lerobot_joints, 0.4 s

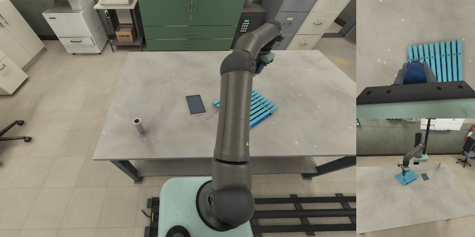R joints 1 56 -52 56 36 70 20, 681 -312 186, 13 -23 -97, -87 -49 0, 33. Torso joints 432. Base. Camera 5 149 673, 57 -1 -82, -2 -100 0
{"j1.pos": 1.3, "j2.pos": 56.4, "j3.pos": -52.0, "j4.pos": 55.6, "j5.pos": 36.1, "j6.pos": 69.7, "j7.pos": 20.0, "grip.pos": 30, "t1.pos": 432.1, "forward.pos": 0.0, "left.pos": 0.0, "turn_left.pos": 0.0}

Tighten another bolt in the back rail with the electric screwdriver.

{"j1.pos": 1.2, "j2.pos": 56.5, "j3.pos": -51.9, "j4.pos": 56.0, "j5.pos": 36.2, "j6.pos": 69.1, "j7.pos": 19.9, "grip.pos": 21, "t1.pos": 432.2, "forward.pos": 0.0, "left.pos": 0.0, "turn_left.pos": 0.0}
